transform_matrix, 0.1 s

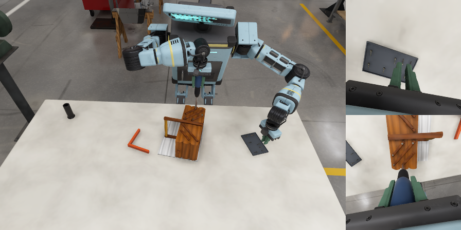R 344 -18 1089, 0 0 -100, 0 -100 0, 34. L 479 369 820, 0 0 -100, 91 41 0, 10. Base. Camera 1283 -98 1823, -70 -4 -71, -5 100 0
right matrix: 1.000 0.003 0.001 0.344 0.003 -1.000 0.004 -0.018 0.001 -0.004 -1.000 1.089; gripper: 0.034
left matrix: -0.411 0.911 -0.001 0.479 0.911 0.411 0.000 0.369 0.000 -0.001 -1.000 0.820; gripper: 0.010
base: 0.000 0.000 0.000

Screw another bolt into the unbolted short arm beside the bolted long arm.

right matrix: 1.000 0.003 0.001 0.344 0.003 -1.000 0.003 -0.017 0.001 -0.003 -1.000 1.090; gripper: 0.001
